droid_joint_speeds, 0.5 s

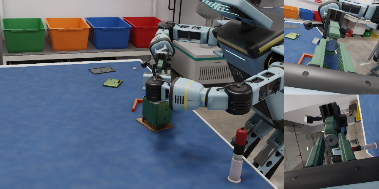R joints 120 47 -103 118 -65 -13 -120, 530 -10 271, 42 91 0, 0 0 -100, 29. L joints 109 27 -84 68 -8 74 87, 540 9 270, -42 -91 1, -91 42 0, 23. Torso joints 370. Base. Camera 1134 1500 807, -31 -88 -37, -95 31 5

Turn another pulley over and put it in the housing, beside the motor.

[-0.01, 0.04, 0.01, 0.03, -0.01, 0.01, 0.00, 0.65, 0.01, 0.01, 0.00, -0.01, -0.01, 0.02, 0.01, 1.00, 0.000, 0.000, 0.000, 0.000]
